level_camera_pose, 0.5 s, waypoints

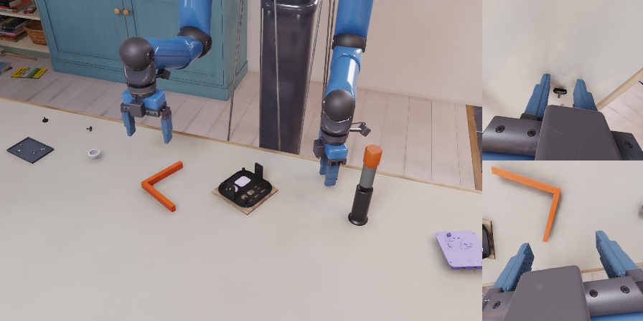R -236 669 951, 0 100 1, -95 0 31, 94. L 234 788 923, 0 100 0, -15 0 99, 37. Base. Camera 807, 0 62 78, 100 0 0
R441667488500600501405500531094 L559697481500600500485500599037 B500500500

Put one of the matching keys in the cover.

L560699481500600500485500599034
